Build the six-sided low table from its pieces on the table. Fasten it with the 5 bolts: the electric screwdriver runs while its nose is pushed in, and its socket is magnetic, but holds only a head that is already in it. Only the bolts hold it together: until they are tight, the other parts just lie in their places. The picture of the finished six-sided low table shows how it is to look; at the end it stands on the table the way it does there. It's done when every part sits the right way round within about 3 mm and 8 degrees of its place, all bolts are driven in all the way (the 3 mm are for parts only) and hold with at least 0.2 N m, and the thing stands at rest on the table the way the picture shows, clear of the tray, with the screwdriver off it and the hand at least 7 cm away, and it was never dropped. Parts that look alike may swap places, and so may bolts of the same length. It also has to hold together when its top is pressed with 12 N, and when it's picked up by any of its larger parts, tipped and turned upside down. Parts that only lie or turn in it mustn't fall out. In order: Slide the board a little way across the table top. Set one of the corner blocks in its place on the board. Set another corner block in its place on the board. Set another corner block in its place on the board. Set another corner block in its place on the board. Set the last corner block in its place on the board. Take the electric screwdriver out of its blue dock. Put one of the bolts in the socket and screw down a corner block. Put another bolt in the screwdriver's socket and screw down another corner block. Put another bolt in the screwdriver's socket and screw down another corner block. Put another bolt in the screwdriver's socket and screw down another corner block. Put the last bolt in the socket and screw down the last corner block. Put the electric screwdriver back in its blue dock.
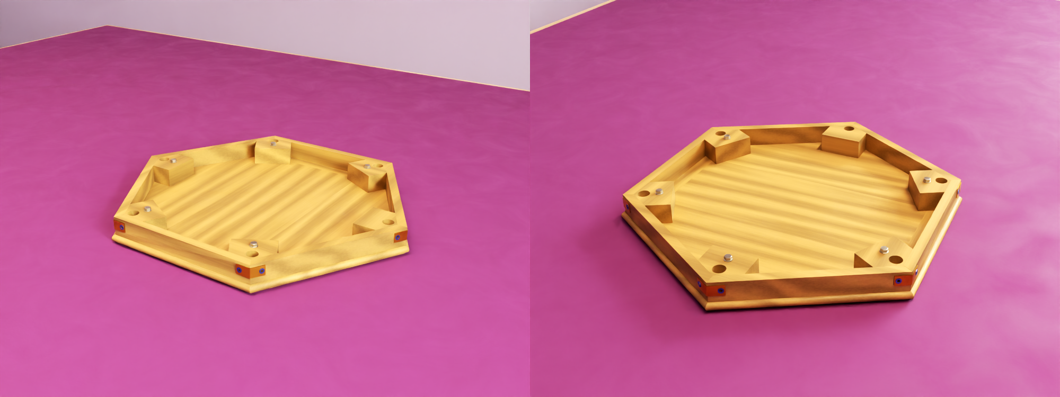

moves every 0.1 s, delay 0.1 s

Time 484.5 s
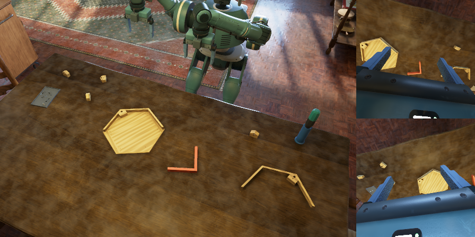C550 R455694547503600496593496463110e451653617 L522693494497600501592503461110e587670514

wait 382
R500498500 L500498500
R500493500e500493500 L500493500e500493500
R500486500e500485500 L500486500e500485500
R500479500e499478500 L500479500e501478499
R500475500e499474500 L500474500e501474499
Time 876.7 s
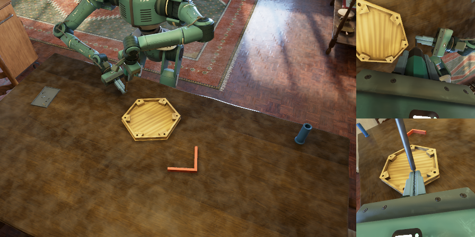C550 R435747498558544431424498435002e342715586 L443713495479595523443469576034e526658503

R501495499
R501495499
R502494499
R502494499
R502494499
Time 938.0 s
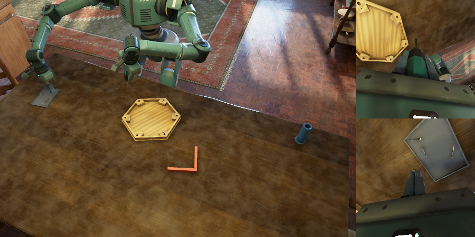C550 R332767516510599489421515559002e327697601 L443713495479595524443468576034e523682500

R554491492485479495500
R554491493483479495500
R555491492482479496500
R555490492481479497500
R556490491480479498500
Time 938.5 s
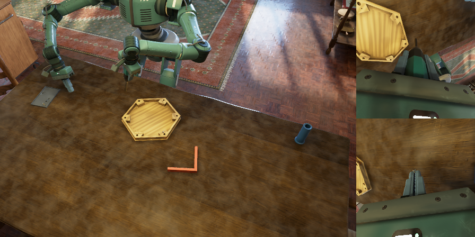C550 R358762512525592471408532523002e327699606 L443713495479595524443468576034e523682501

R556492492479480499500
R556493492478481500500e505511496
R557492492477482501500
R556492492477483501500
R556493493476483502500
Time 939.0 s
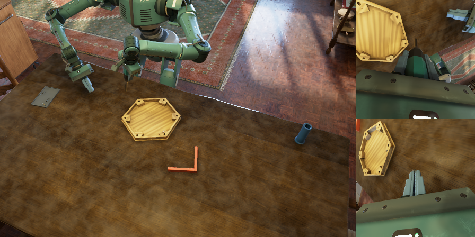C550 R391755507542575449409532472002e329705604 L443713495480595524443468576034e523682501

R555494493476485503500e512516487
R554494493476487503500e512512482
R550495492478489503500e513511479
R546497491481490503500e516513479
R535499490487493502500e515511481
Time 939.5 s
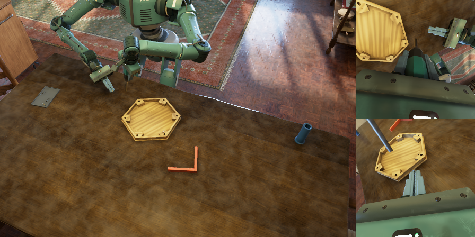C550 R421751503554553434420508441002e336713596 L443713495480595524443468576034e523682500

R525501490491496502500e513508484
R515502492495498501500
R508501494e505500491
R503502497
hold
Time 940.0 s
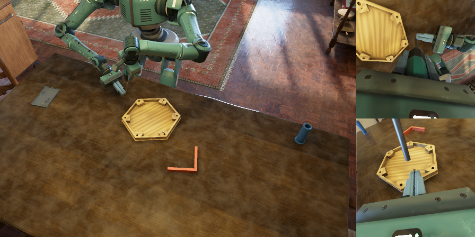C550 R433751499558544431424497435002e342717589 L443713495479595524443468576034e523682501

hold
hold
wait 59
R500499500
R501497500e499497497
R503495500
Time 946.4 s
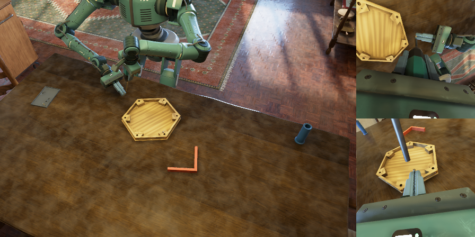C550 R433751499558544431424497435002e342717588 L443713495479595524443468576034e523682501

R505493501e499496495
R506493501
R504494500
R502495499
R501495499
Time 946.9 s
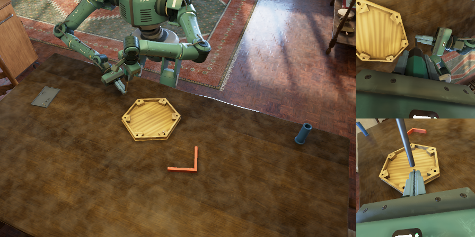C550 R435748499558544431424497435002e342715586 L443713495479595524443468576034e523682500

R501496500
R501496500
R501496499
R501496499
R501495499
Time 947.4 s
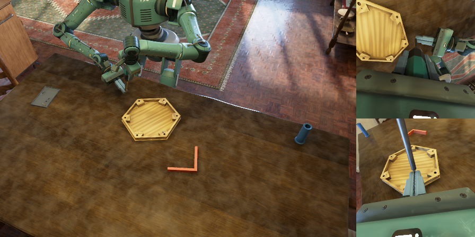C550 R436746499558544431424497435002e342714585 L443713494479595524443468576034e523682500

R501495499
R501495498
R502495498 L500501501
R502494498
R502494499
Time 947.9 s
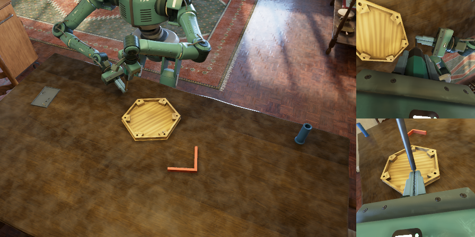C550 R436745498557545432424497435002e342713584 L443712494479595524443468576034e523682500

R502493499
R502494499
R501494498
hold
hold
